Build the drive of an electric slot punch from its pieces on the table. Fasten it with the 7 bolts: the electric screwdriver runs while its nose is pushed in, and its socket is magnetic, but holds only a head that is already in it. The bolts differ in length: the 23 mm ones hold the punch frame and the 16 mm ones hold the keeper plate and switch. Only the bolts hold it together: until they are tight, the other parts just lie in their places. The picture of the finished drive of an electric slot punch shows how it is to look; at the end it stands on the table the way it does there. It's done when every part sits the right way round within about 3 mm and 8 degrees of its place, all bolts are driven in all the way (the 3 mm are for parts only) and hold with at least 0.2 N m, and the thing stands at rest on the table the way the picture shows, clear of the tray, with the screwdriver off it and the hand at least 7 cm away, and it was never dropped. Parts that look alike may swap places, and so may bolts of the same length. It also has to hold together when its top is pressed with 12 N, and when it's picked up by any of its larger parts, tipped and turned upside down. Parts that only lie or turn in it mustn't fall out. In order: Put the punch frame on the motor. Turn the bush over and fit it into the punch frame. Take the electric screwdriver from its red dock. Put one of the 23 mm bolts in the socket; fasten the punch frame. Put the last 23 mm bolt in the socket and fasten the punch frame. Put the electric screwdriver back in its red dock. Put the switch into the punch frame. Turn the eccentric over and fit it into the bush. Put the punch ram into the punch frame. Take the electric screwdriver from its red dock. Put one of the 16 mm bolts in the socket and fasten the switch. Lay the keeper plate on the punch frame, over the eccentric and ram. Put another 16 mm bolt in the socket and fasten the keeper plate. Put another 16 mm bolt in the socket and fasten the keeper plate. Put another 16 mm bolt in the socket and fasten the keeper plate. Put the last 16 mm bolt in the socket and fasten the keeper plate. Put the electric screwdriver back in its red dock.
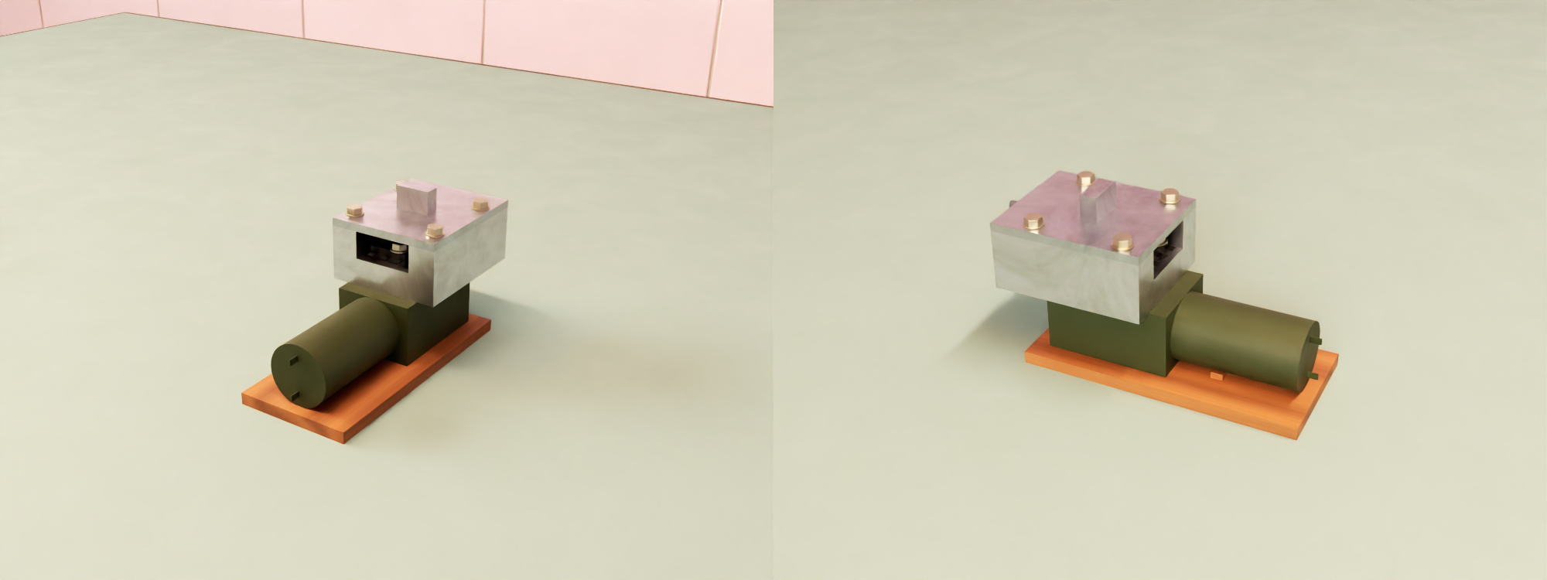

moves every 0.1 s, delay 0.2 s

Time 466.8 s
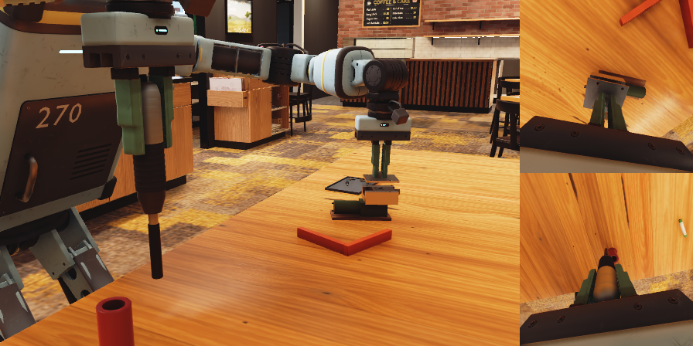C514 R471524380500600499452500413032e400488356 L564569525499600500400499505007e513511582

L500509499
L500508500
L500506501
hold
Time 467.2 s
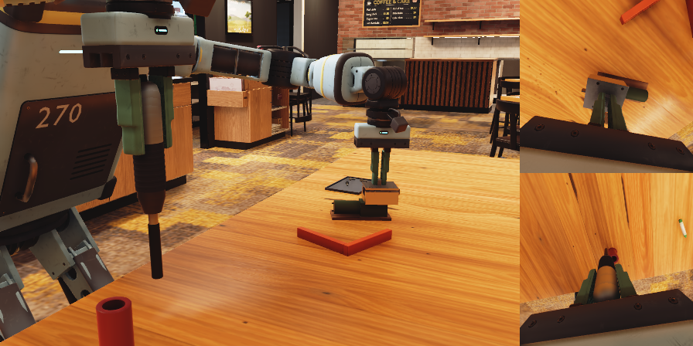C514 R471524380500600499452500413032e400488356 L564574524499600500400499505007e513513582

hold
hold
L501501501
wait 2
L500501500
